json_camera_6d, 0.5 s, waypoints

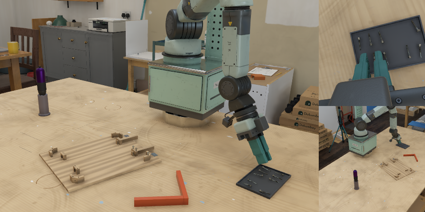R 300 150 925, 36 93 -8, -70 22 -68, 12. Camera 485, 2 -95 -33
{"arm": {"position": [0.300, 0.150, 0.925], "rotation": [0.614, -0.295, -0.732, -0.704, 0.215, -0.677], "gripper": 0.012}}

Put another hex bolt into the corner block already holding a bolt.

{"arm": {"position": [0.296, 0.176, 0.937], "rotation": [0.537, -0.451, -0.713, -0.710, 0.214, -0.671], "gripper": 0.012}}
